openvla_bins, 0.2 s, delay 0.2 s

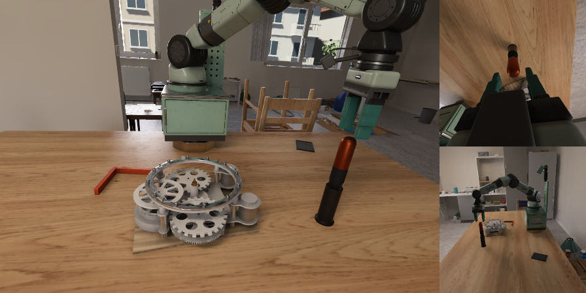R 295 -40 490, -7 91 40, -1 40 -92, 54. Camera 1158, 6 -92 -40

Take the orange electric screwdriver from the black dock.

128 130 129 128 128 128 147
